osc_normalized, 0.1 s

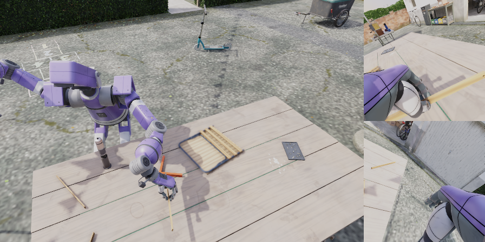R 369 -383 381, 0 0 -100, 100 0 0, 96, tips 15 -12 123, 21 106 124, 4 106 125, -13 107 122. L 663 414 113, 23 2 -97, 9 -100 0, 1, tips 15 -40 123, 23 -56 124, 6 -56 124, -10 -43 56. Base. Camera 1244 441 1063, -76 5 -64, 8 100 -1

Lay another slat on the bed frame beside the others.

[0.000, 0.000, 0.000, 0.000, 0.000, 0.000, -1.00, 0.000, 0.000, 0.000, 0.000, 0.000, 0.000, 0.000, 0.000, 0.000, 0.000, 0.000, 0.000, -0.054, 0.078, 0.006, 0.003, 0.004, 0.038, 1.00, 0.000, 0.000, 0.000, 0.000, 0.000, 0.000, 0.000, 0.000, 0.000, 0.000, 0.000, 0.000, 0.000, 0.000, 0.000]
